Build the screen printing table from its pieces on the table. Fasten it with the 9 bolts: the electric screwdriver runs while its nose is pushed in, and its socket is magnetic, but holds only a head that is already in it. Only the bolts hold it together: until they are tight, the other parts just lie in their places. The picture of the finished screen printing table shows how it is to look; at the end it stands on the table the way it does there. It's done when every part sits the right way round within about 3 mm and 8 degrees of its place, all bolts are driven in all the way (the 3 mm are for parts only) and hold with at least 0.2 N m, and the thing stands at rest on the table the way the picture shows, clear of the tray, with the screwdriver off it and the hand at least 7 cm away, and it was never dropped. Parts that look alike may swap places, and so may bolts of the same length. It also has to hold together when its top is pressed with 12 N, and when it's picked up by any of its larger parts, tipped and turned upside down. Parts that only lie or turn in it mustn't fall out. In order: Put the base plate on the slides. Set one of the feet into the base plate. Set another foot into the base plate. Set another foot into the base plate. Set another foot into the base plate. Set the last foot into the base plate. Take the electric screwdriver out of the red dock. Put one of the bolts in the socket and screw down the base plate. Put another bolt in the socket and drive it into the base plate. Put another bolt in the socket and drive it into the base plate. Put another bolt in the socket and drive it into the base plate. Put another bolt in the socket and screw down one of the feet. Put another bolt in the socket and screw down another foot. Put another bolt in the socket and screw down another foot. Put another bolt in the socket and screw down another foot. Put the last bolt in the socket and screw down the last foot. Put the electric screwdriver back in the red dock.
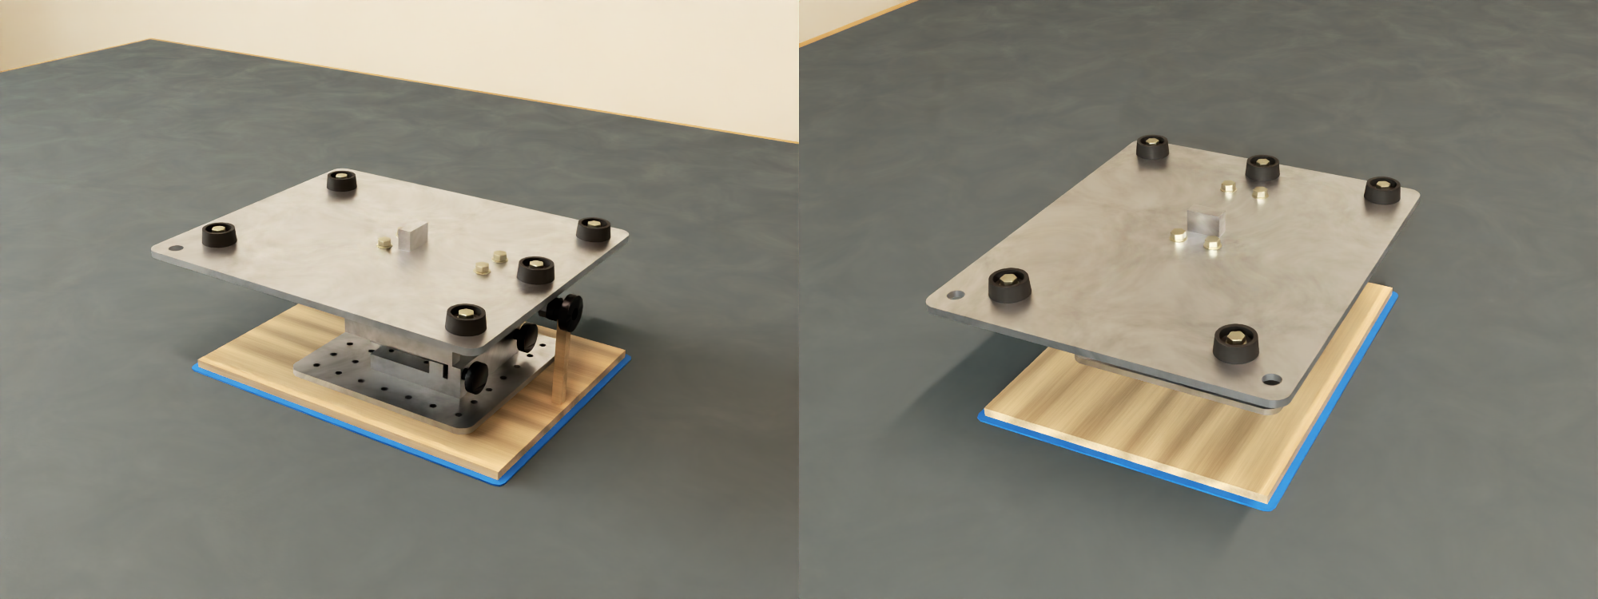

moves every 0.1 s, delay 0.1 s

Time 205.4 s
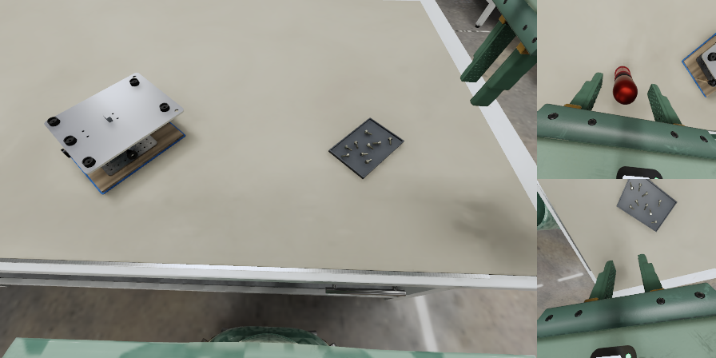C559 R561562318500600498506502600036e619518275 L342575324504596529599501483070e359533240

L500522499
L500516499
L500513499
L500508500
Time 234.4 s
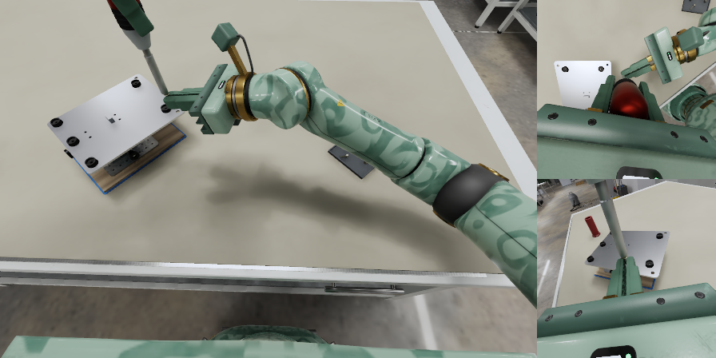C559 R448574335407528524524497597003e568581293 L457546337525595516551500414036e389527294

L502499498
L502499500
L501500500
L499500499500499500500
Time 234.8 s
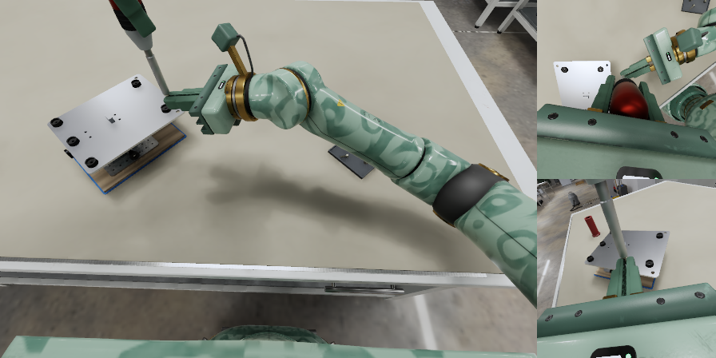C559 R448575335407528524524497597003e568581293 L457546337525596515551500414036e390527294

R500498499 L499500499500493500500
L499499500500486500500
L499499500500482500500
L499499500500481500500
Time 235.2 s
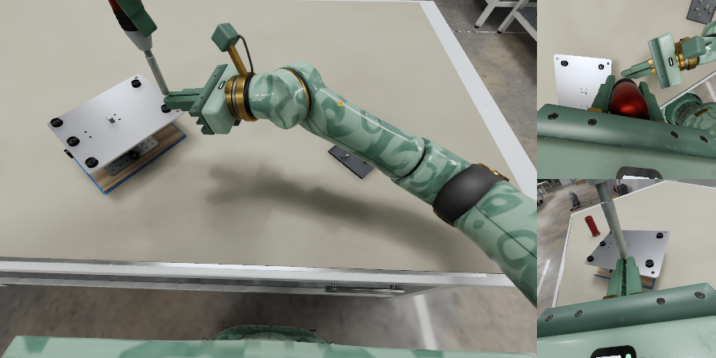C559 R448575335407528524524497597003e568580293 L457547337523595519563500422036e389526294

L499500500500481500500
L499499500500482500500
L499499499500482500500
L499499499500481500500
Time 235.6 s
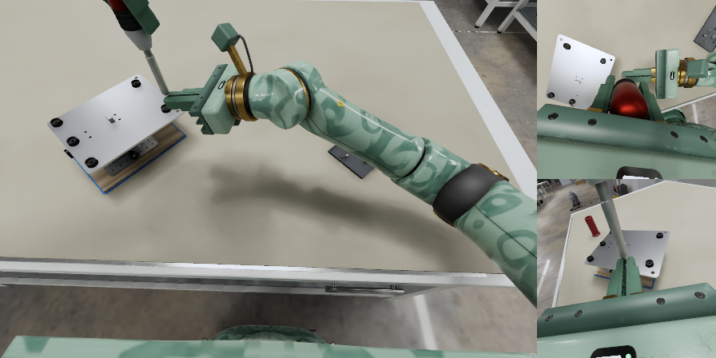C559 R448575335407528524524497597003e568580293 L456546338517595525582500443036e389522293

L499500499500481500500
L499500500500482500500
L499499500500482500500
L499499499500482500500
